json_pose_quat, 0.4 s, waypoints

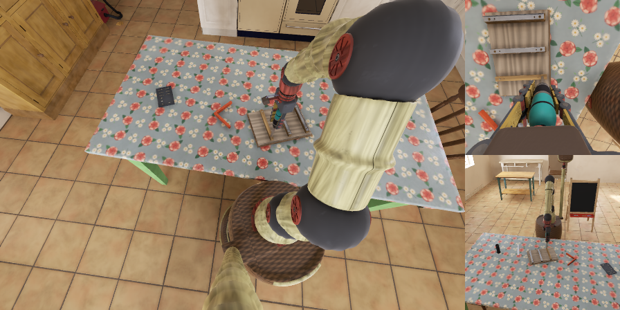R 424 -177 926, 0 -2 -100, -100 8 0, 34. Base. Camera 30 171 1632, 38 -13 -91, -31 -95 0
{"arm": {"position": [0.424, -0.177, 0.926], "rotation": [0.007, 0.677, -0.736, 0.006], "gripper": 0.034}, "base": [0.000, 0.000, 0.000]}

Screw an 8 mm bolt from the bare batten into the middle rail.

{"arm": {"position": [0.422, -0.176, 0.922], "rotation": [0.005, 0.677, -0.736, 0.001], "gripper": 0.000}}
